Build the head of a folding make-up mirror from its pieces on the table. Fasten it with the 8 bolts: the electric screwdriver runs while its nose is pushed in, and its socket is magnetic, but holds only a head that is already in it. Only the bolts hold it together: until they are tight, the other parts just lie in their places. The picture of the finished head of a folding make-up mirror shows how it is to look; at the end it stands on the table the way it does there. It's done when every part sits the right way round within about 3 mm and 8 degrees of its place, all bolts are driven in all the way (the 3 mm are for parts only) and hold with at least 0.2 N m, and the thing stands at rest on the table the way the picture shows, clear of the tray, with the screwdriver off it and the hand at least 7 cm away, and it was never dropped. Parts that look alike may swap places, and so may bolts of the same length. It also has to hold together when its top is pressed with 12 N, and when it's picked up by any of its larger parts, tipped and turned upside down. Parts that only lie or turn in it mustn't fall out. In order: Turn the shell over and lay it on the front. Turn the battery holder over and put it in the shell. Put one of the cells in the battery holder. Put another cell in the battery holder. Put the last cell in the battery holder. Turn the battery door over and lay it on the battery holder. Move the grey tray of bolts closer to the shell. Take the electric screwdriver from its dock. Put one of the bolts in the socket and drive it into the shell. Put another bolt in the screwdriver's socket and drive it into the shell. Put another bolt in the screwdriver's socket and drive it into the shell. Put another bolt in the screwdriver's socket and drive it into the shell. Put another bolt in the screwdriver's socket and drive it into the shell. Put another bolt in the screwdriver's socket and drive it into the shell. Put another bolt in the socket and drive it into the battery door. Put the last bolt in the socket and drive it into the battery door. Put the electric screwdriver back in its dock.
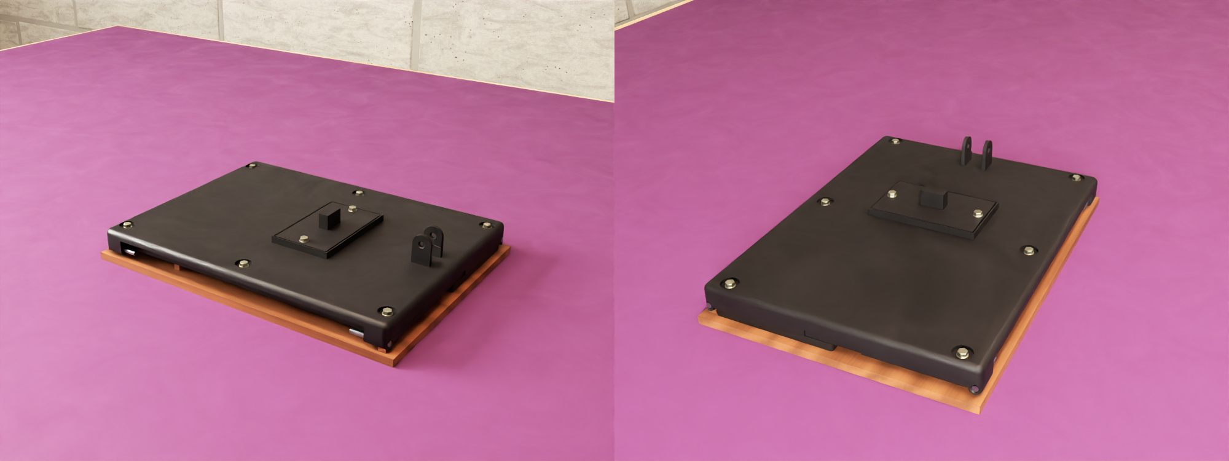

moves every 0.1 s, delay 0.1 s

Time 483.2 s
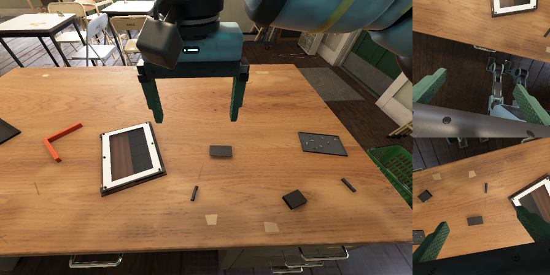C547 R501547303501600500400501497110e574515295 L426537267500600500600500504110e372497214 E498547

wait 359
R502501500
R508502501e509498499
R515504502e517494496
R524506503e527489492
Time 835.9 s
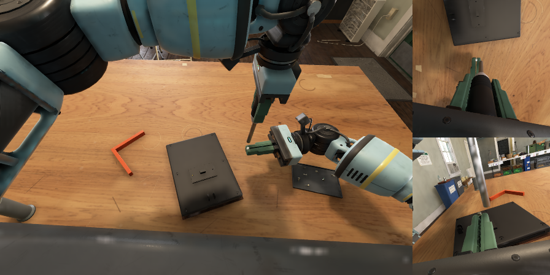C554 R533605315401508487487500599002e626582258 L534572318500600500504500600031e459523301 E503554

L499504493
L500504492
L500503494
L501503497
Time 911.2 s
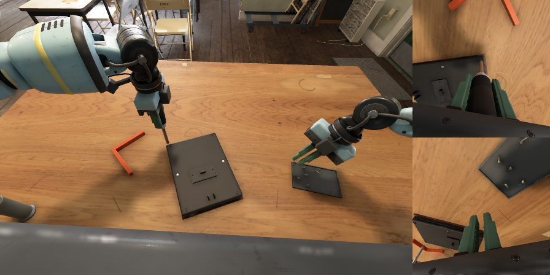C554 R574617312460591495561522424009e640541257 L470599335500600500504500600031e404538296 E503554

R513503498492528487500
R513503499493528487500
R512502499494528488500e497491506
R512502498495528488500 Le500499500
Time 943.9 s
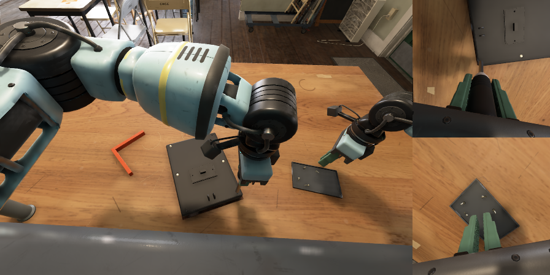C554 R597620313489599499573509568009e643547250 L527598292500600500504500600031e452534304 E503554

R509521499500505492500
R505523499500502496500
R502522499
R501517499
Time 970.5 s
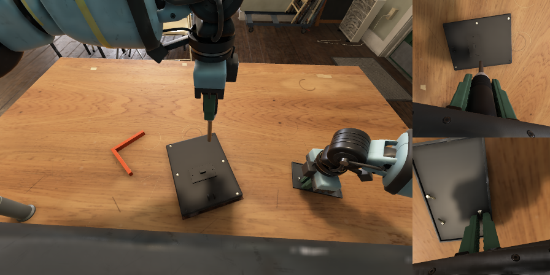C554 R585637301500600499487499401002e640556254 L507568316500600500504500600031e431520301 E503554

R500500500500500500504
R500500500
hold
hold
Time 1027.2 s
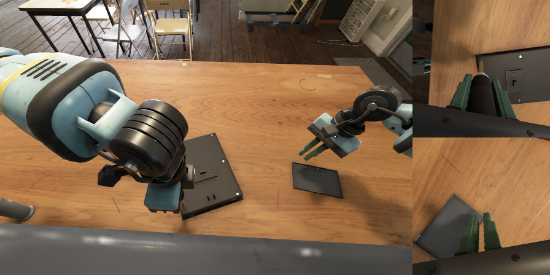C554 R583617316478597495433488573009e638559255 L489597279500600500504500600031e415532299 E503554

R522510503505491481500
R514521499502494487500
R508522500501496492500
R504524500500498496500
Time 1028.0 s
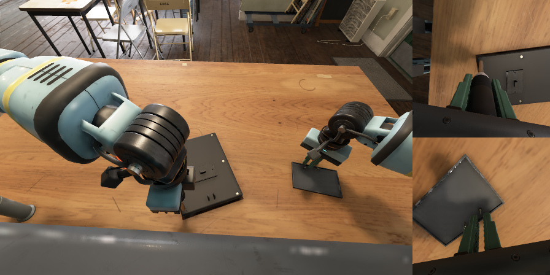C554 R591633318500600499424501565009e636563258 L489598279500600500504500600031e415533300 E503554

hold
hold
R500500500
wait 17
R501503501 L501502500
R502507501500499500500 L502504500
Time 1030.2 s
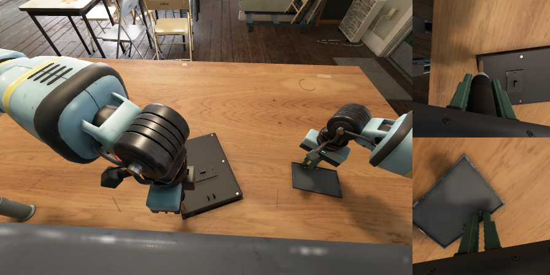C554 R591634318500600499424501565009e636563258 L489599279500600500504500600031e415533300 E503554

R501507501 L503505499
R500503501500500500497 L503506499
R500501500 L502505500
L501503500
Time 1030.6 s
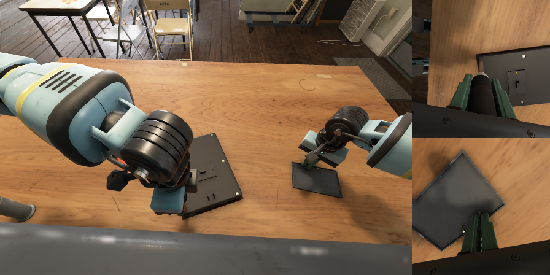C554 R591636318500600499423501564002e635564258 L490601279500600500504500600031e417535300 E503554

L501502501
L500500502
L500500503
R499501499 L500500503
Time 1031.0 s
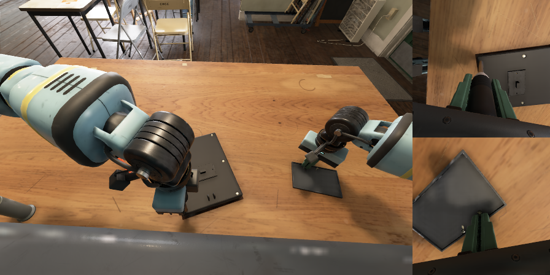C554 R591636318500600499423501564002e635564258 L490602280500600500504500600031e417536300 E503554

L500500501
R498501497
R497501496 L499499498
R497501496 L499499497
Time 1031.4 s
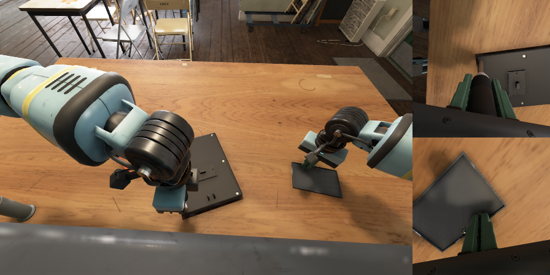C554 R591636318500600499423501564002e635564258 L490602280500600500504500600031e416536300 E503554

R497501496
R497501496 L500500499
R497501496 L500500500
R496501496 L501500501
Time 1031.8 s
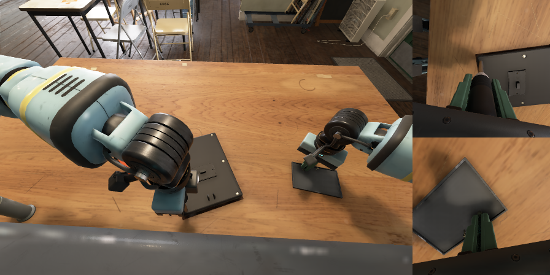C554 R590636316500600499423501564002e636564257 L490602279500600500504500600031e417536300 E503554

R496501497
R497500498
hold
R500499500500500500506
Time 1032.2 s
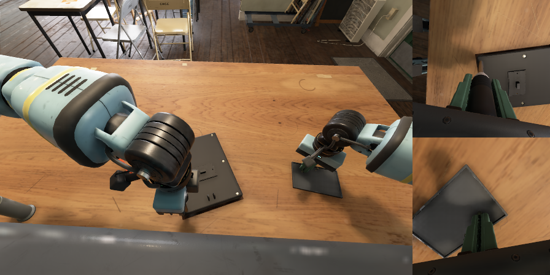C554 R588636315500600499423501564003e636564257 L490602280500600500504500600031e417536301 E503554

hold
R501500501
hold
hold
R500501500
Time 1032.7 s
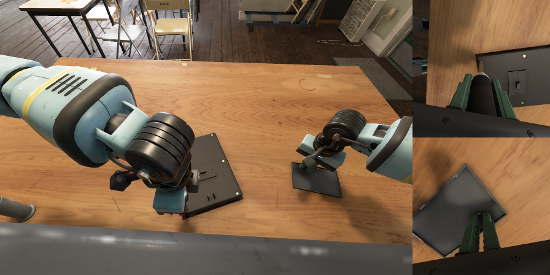C554 R589636315500600499423501564007e636564257 L490602280500600500504500600031e417536301 E503554

R500502499
R500502499
R500501500
R500501500500500500497
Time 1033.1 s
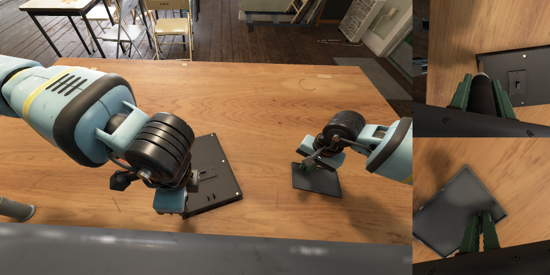C554 R589637315500600499423501564007e635565257 L490602280500600500504500600031e417536301 E503554

hold
hold
R500500500500500500504
hold
hold
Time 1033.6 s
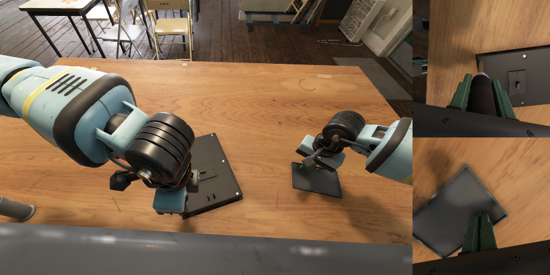C554 R588637315500600499423501564003e635565257 L490602280500600500504500600031e417536301 E503554

hold
hold
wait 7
L500500500
R499500499 L500501500
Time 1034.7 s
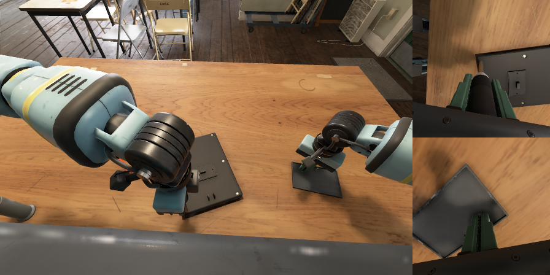C554 R588637315500600499423501564003e635565257 L490602280500600500504500600031e417536301 E503554

L500502500
R499500499 L500503500
R499501499 L500504500
L500504500
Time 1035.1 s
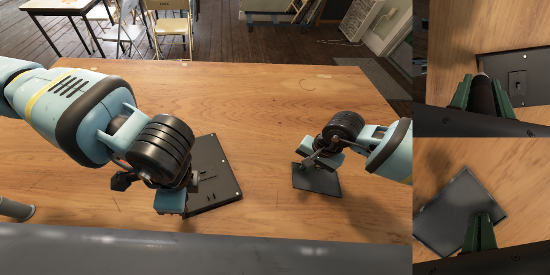C554 R588637315500600499423501564003e635565257 L490603280500600500504500600031e417537301 E503554

R500501499 L500504500
hold
hold
hold
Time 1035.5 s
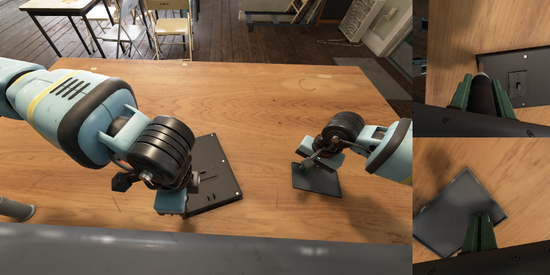C554 R588637315500600499423501564003e636565257 L490604280500600500504500600031e417537301 E503554

R500501500500500500497
L500503500
hold
R500501499500500500507
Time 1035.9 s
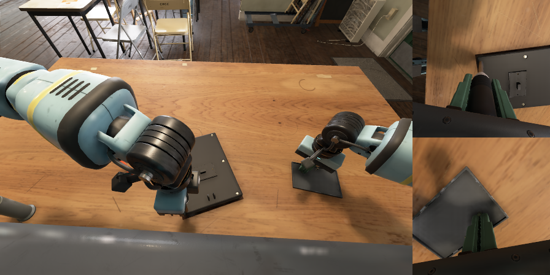C554 R588637315500600499423501564001e636565257 L490604280500600500504500600031e417537301 E503554

hold
hold
L500503500
hold
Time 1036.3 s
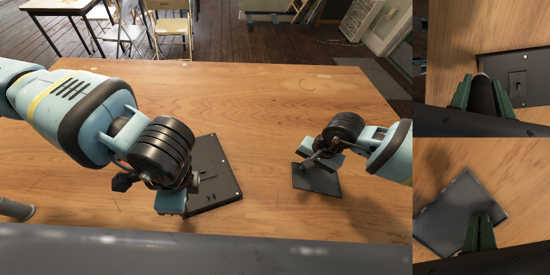C554 R588637315500600500423500564002e636565257 L490604280500600500504500600031e417537301 E503554

hold
L499503500
hold
hold
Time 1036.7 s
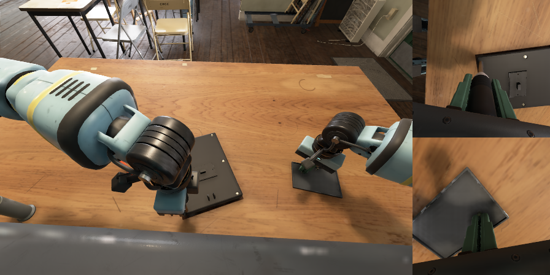C554 R588637315500600500423500564002e636565257 L490604280500600500504500600031e417537301 E503554

L500503500
R500497500
R500491500
R500479501 L500503500
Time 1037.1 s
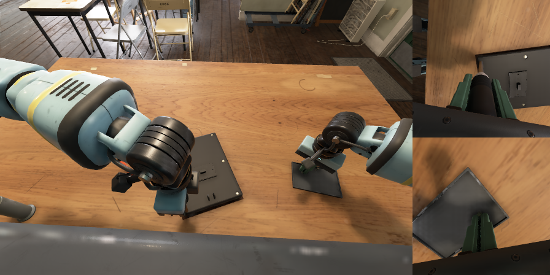C554 R588635314500600499423501564002e636564257 L490604280500600500504500600031e417537301 E503554

R499468501
R496463501499502504500
R490466500497505509500
R482477500496508517500
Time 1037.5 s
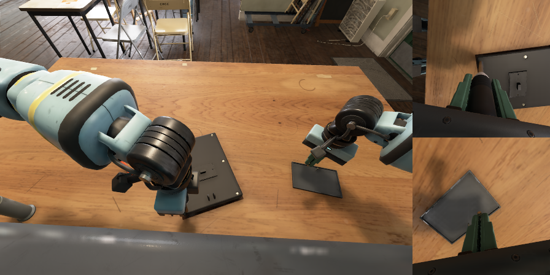C554 R586621315494600498426497567002e638559256 L490604280500600500504500600031e417537301 E503554

R475487501494512524500 L499504500
R472492502493514527500e503503494
R472492502492513528500
R472492502490512528500
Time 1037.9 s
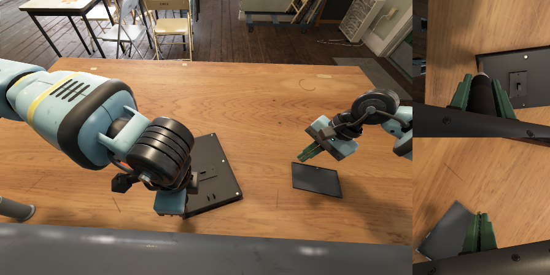C554 R574615315456589493445479581002e639560254 L490604280500600500504500600031e417537301 E503554

R472492501488512528500 L500503500
R472491501487511527500
R473490502487510527500
R473489503486509527500
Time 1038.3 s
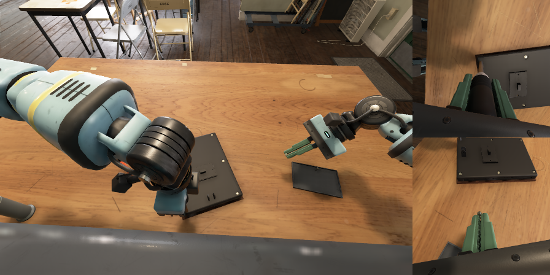C554 R562611315422562488469478593002e637567253 L490604280500600500504500600031e417537301 E503554

R474488502484508527500
R475488501483506526500
R476488501484504525500
R481490501487503521500
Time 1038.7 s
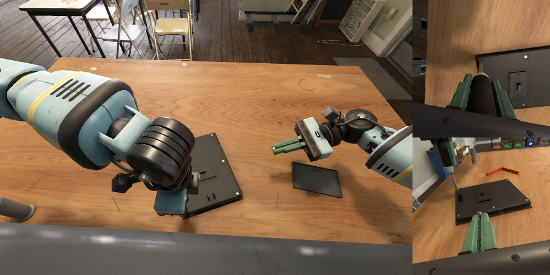C554 R550605316404523486484493598002e631578254 L490604280500600500504500600031e417537301 E503554

R487494501491502515500
R494497500495501508500
hold
R500500500
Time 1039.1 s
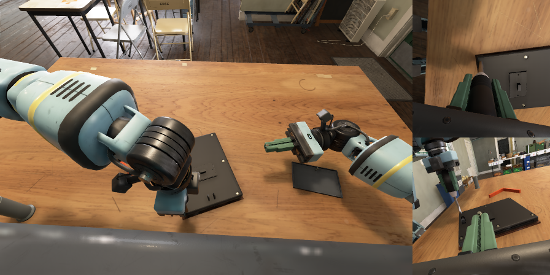C554 R547604316401508486486500599002e629582254 L490604280500600500504500600031e417537301 E503554

hold
hold
L500502500
L500500500500498500500
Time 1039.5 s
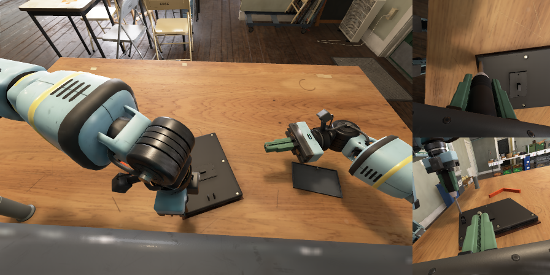C554 R547604316401508486486500599002e629582254 L490604280500600500504500600031e417537301 E503554

L500498500500496500500
L499498500500495500500
L500496500500496500500
L500493500
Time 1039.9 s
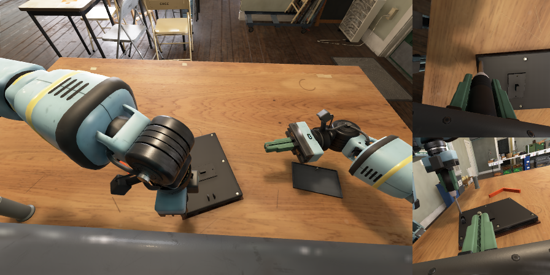C554 R547604316401508486486500599002e629582254 L490604279500600500498500600031e417537300 E503554

L500493500
hold
L500499500
hold
hold
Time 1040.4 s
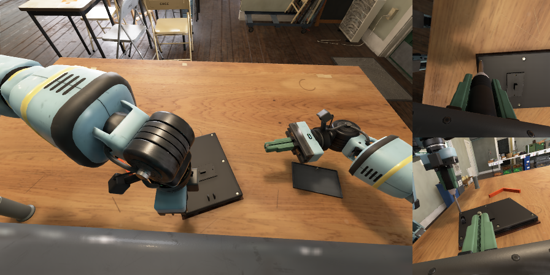C554 R547604316401508486486500599002e629582254 L490602279500600500497500600031e417536300 E503554

hold
L500496500
L500492500
L500485500
L500477500
L504472504
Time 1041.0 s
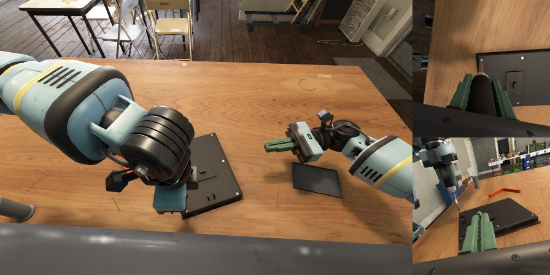C554 R547604316401508486486500599002e629582254 L490597279500600500497500600031e416532300 E503554

L510471509
L518472515500501500500
L526474521500502500500
L531478525e527487504
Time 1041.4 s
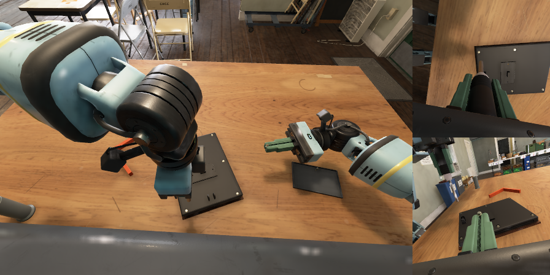C554 R547604316401508486486500599002e629582254 L495586283500600500498500600031e420527300 E503554

Re501497501 L534482529500502500500
R498500500 L536484530
R496499500 L536483531501502499500
R492502498 L535485530
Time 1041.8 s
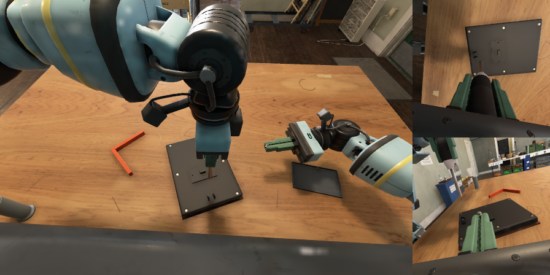C554 R546604316401508487486500599002e629582254 L511577297499600499501501600031e436522302 E503554

R488500498 L534484531500502500500
R483502497 L532488529
R481503497 L530492526501501500500
R481502498 L524497522
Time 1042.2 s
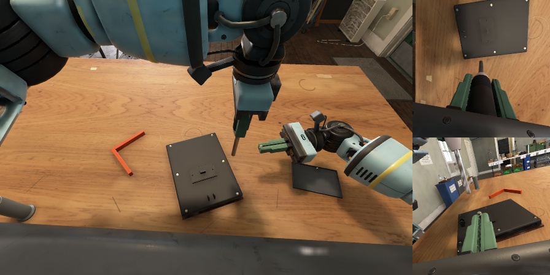C554 R540605315401508486486500599002e627584255 L526571310499600499503501600031e451521302 E503554

R484501498 L518500519
R487500498 L512502513
R492500499 L507502508
R496501500 L503501504
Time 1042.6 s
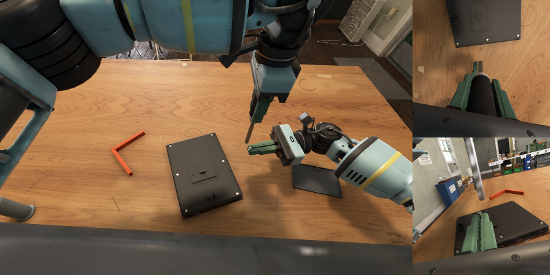C554 R534605314401508486486500599002e625585256 L533571317499600500504500600031e458522301 E503554

hold
hold
hold
hold
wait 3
